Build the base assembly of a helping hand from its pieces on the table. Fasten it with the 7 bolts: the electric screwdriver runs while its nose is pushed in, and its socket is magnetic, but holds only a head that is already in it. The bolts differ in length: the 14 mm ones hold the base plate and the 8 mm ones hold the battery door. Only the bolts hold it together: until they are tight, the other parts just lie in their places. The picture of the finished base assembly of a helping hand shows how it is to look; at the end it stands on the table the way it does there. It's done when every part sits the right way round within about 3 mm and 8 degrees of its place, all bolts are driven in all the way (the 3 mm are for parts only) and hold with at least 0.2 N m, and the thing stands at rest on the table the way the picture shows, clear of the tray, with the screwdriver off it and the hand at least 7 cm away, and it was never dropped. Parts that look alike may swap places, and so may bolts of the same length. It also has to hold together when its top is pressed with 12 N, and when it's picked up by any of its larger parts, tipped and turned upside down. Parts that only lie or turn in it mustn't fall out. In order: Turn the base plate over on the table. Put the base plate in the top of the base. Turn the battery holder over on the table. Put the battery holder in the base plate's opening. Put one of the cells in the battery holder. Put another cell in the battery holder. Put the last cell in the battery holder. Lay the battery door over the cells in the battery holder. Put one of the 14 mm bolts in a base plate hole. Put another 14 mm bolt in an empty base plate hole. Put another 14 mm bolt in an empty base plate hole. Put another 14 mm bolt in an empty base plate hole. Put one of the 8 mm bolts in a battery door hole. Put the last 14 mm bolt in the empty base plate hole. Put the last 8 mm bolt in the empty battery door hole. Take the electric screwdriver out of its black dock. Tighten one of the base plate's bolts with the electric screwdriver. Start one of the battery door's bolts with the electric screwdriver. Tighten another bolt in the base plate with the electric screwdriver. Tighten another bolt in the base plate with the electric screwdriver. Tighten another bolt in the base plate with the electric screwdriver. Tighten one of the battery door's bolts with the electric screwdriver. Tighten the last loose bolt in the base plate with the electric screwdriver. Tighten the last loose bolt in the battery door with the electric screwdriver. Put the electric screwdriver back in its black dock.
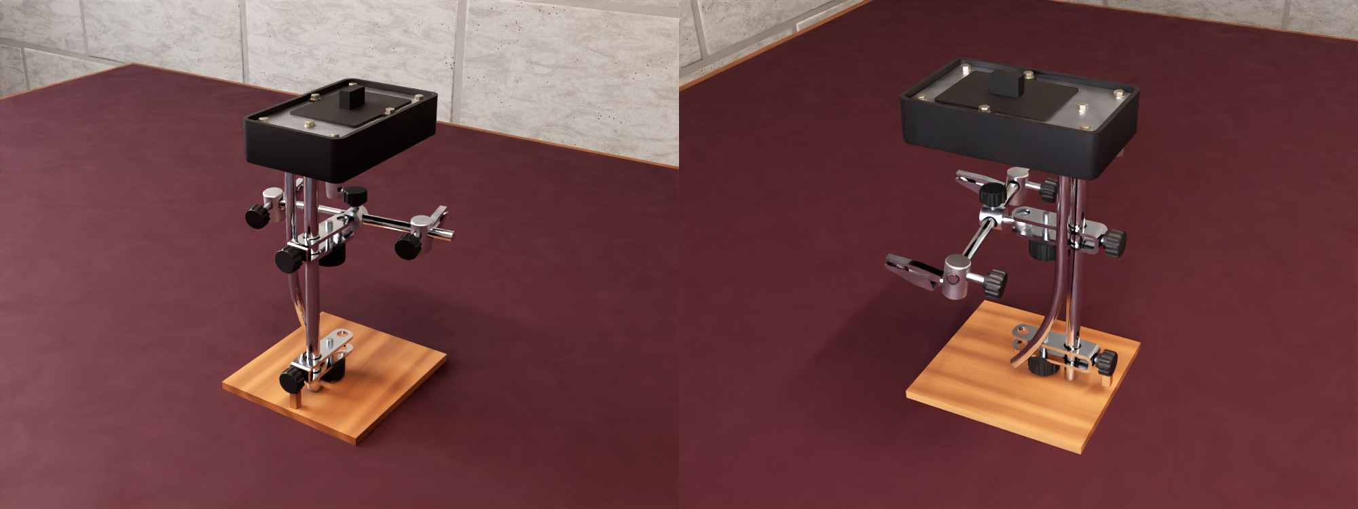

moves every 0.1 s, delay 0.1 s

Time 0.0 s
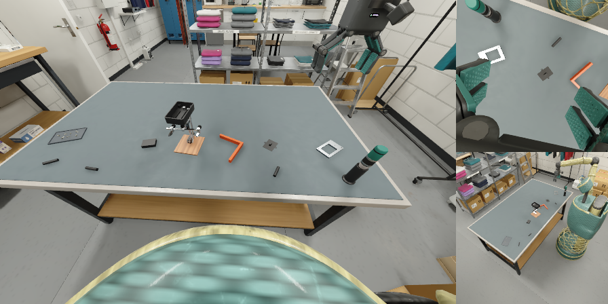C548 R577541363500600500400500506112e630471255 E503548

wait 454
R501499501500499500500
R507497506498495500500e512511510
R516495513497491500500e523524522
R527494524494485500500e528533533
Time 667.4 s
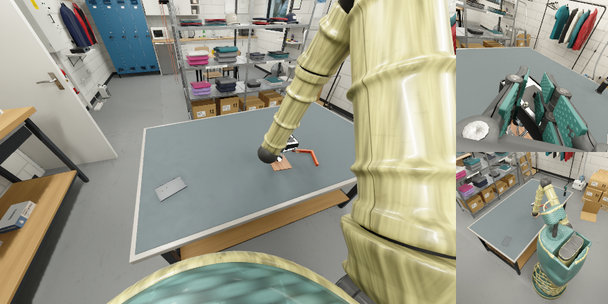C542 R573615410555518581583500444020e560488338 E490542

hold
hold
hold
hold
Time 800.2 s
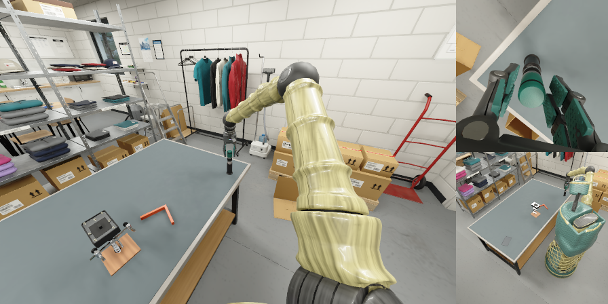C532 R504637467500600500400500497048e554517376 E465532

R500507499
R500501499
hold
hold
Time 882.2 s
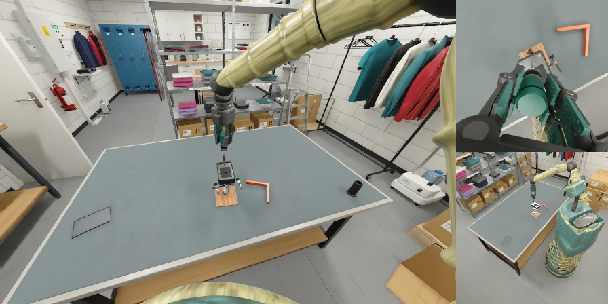C537 R496589392500600501582501443032e565481307 E511536

R496485500
R489489500
R483494501
R482498502
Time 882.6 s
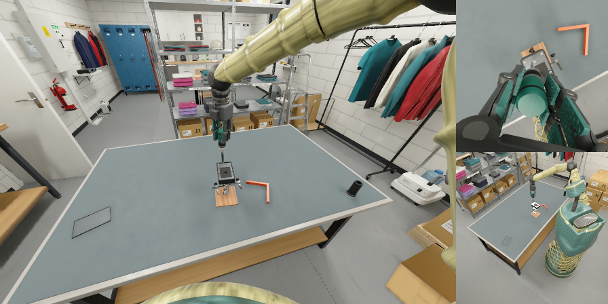C537 R493584393500600501582501443032e564481306 E511536

R486499501
hold
hold
hold
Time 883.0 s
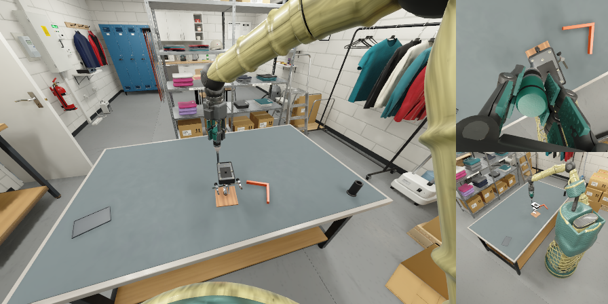C537 R489584393500600501582500443032e560481307 E511536

hold
hold
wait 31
R500501501
R501505504
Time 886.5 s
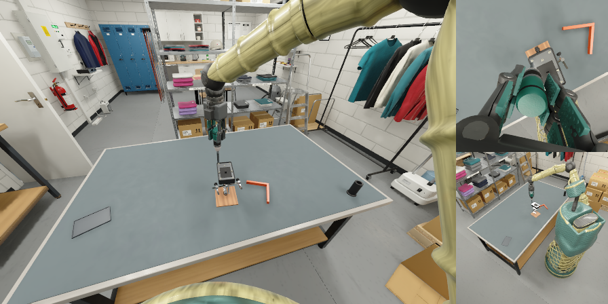C537 R489584393500600501582501443032e560481307 E511536

R501507505
R500506503
R500503500
hold
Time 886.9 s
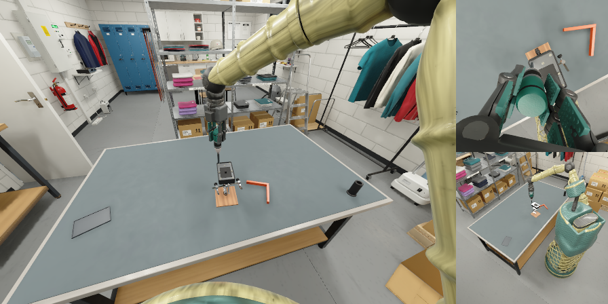C537 R489587395500600501582500443032e560483309 E511536

hold
hold
hold
hold
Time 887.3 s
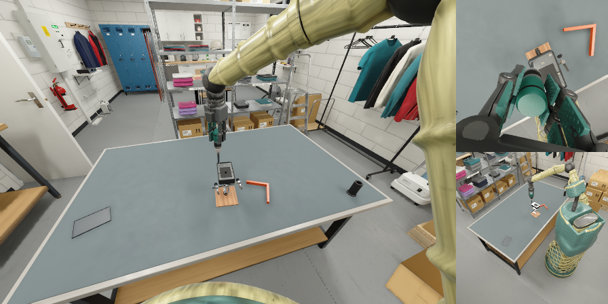C537 R489587395500600501582501443032e560483309 E511536

hold
hold
hold
hold
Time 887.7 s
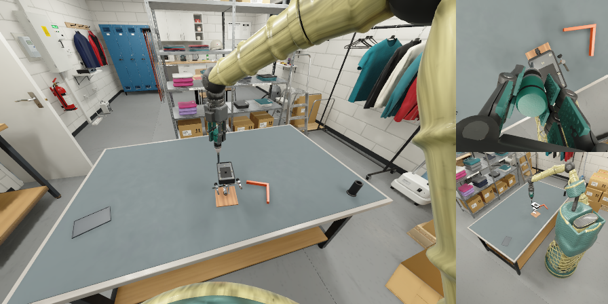C537 R489587395500600501582501443032e560483309 E511536

hold
R500502500
hold
R500503500
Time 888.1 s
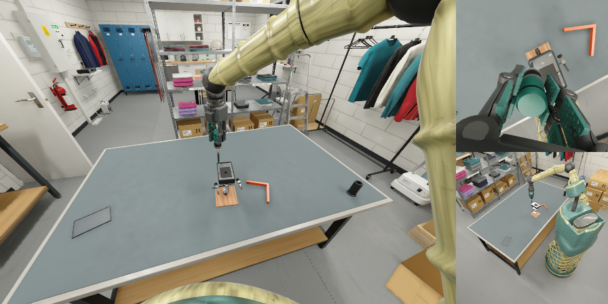C537 R489587395500600501582501443032e560483309 E511536

R500504500
hold
R499504500
hold
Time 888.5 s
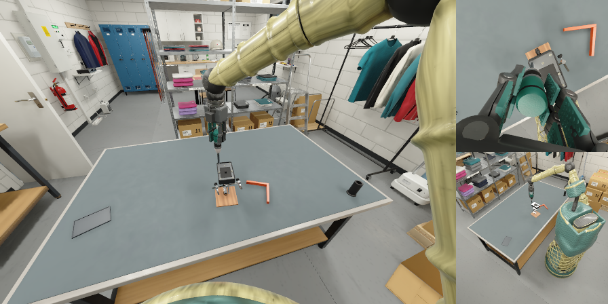C537 R489588395500600501582501443032e560483309 E511536

R500504500
hold
R500504500
hold
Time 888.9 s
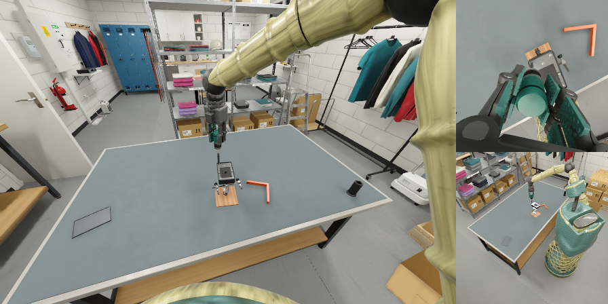C537 R489588395500600501582501443032e560483309 E511536

hold
R500504500
hold
hold
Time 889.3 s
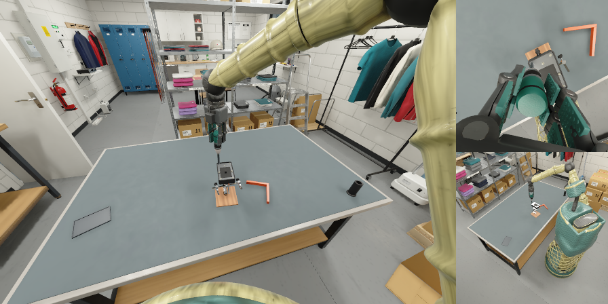C537 R489589395500600501582501443032e560483310 E511536

hold
R499504500
hold
R500504500
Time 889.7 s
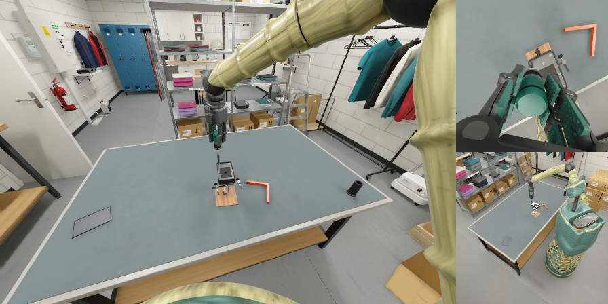C537 R489589395500600501582501443032e559483310 E511536

R500504500
hold
hold
R500505500
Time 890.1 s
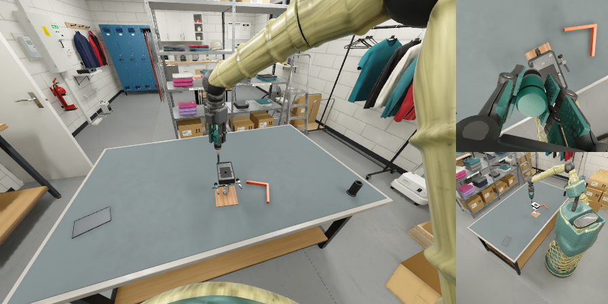C537 R489589395500600501582501443032e560483310 E511536

hold
R500504500
hold
hold
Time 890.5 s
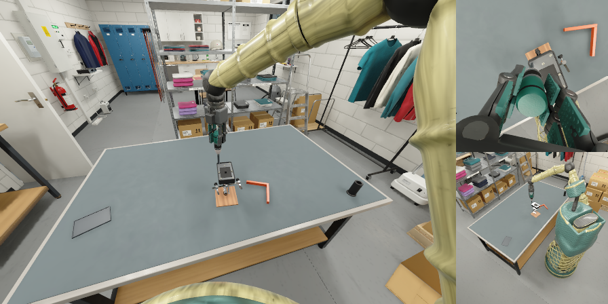C537 R489589395500600501582501443032e560483310 E511536

hold
hold
R500505500
hold
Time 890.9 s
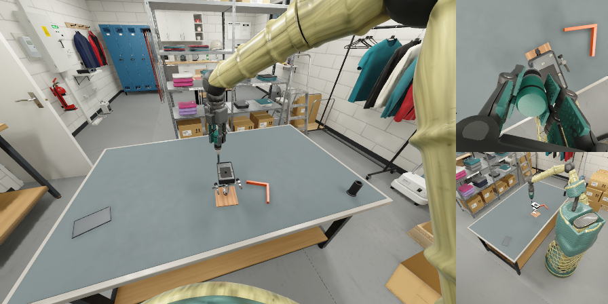C537 R489589395500600501582501443032e560483310 E511536

R499504500
hold
hold
R500504500
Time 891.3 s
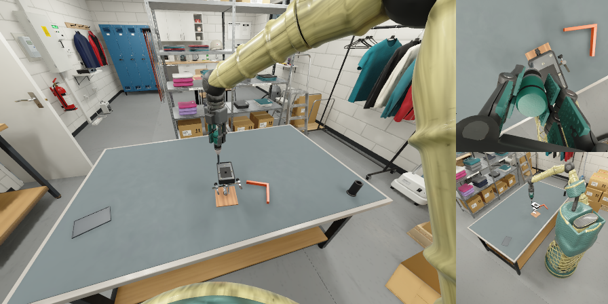C537 R489589395500600501582501443032e559483310 E511536

hold
R500505500
hold
hold
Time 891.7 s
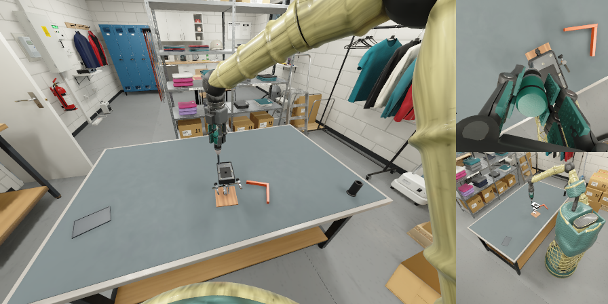C537 R489590395500600501582501443032e560484310 E511536

hold
hold
hold
hold
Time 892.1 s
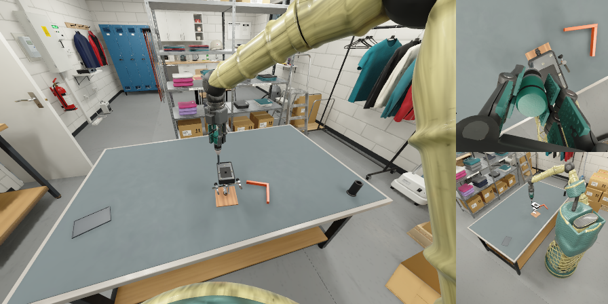C537 R489590395500600501582501443032e560484310 E511536

hold
R500505500
hold
hold
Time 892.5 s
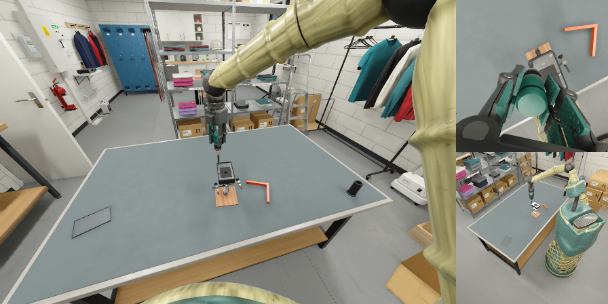C537 R489590395500600501582501443032e560484310 E511536

hold
hold
hold
hold
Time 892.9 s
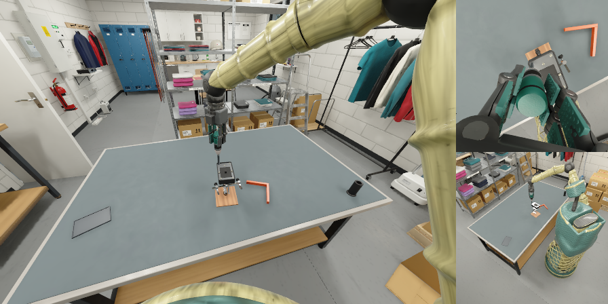C537 R489590395500600501582501443032e560484310 E511536

hold
R499505500
hold
hold
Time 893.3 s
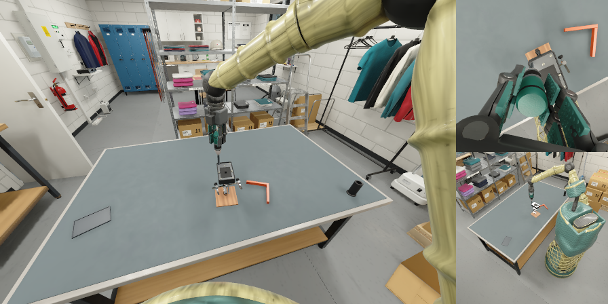C537 R489590395500600501582501443032e560484310 E511536

hold
hold
hold
hold
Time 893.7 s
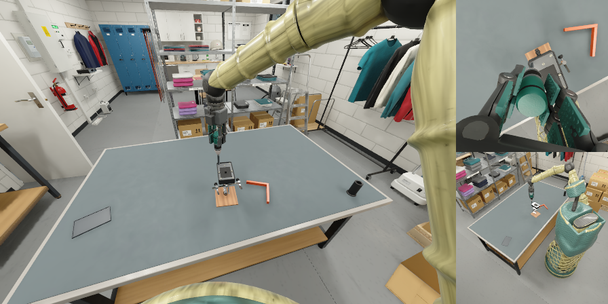C537 R489590395500600501582501443032e559484310 E511536

hold
hold
hold
hold
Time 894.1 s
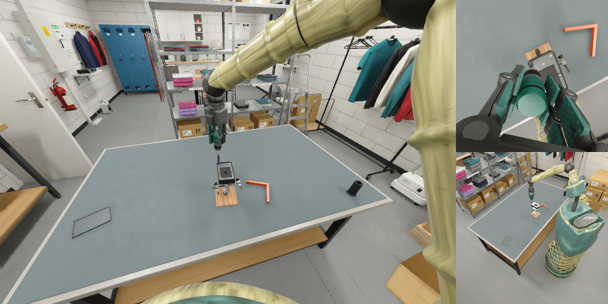C537 R489590395500600501582501443032e559484310 E511536

hold
hold
hold
hold
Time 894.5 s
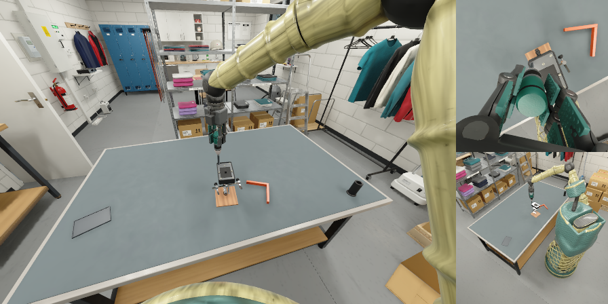C537 R489590395500600501582501443032e559484310 E511536

hold
hold
hold
hold
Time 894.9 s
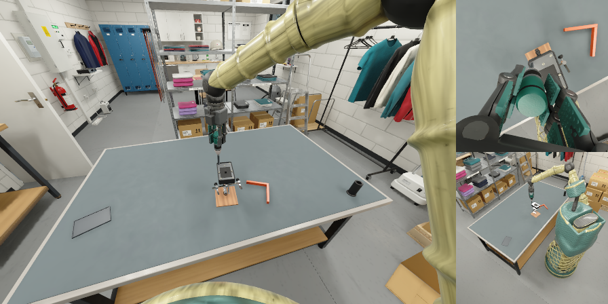C537 R489590395500600501582501443032e559484310 E511536

hold
hold
hold
hold
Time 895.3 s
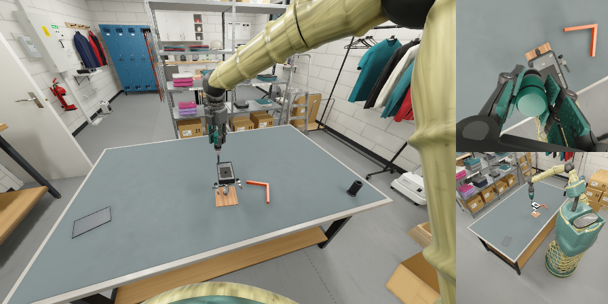C537 R489590395500600501582501443032e559484310 E511536

hold
hold
hold
hold
